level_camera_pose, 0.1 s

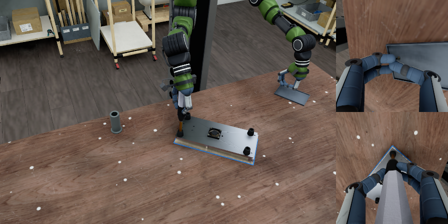R 65 736 822, 0 100 -1, -43 1 90, 19, tips 0 -17 145, 12 17 145, -12 19 145. L 587 902 1184, -32 92 22, 57 37 -74, 0, tips 0 4 128, 12 -3 130, -12 -4 130. Base. Camera 1683, 1 68 73, 100 -2 0
R516684455500600499457501590019t500500500i500500500m500500500 L647726546468592522557537426000t500500500i500500500m500500500 B500500500

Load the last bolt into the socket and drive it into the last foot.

R516685456500600499457501590004t500528485i500477489m500477490 Lt500499500i500502498m500502498
